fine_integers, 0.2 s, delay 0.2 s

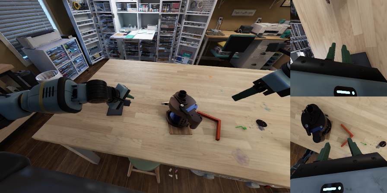R 520 -295 272, 30 21 -93, 57 -82 0, 56. L 554 157 130, 59 -33 -74, -58 46 -67, 20. Base. Head 10 45. Camera 207 14 517, 70 12 -70, 17 -99 0
52014,-29472,27213,-28413,-8934,-5456,5596,55417,15718,12982,-11795,23240,-8440,2012,0,0,0,1708,7812

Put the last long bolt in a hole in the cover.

52002,-29472,27229,-28416,-8934,-5453,5595,55818,21664,9066,-5839,23080,-5229,1861,1,-2,0,1700,7810
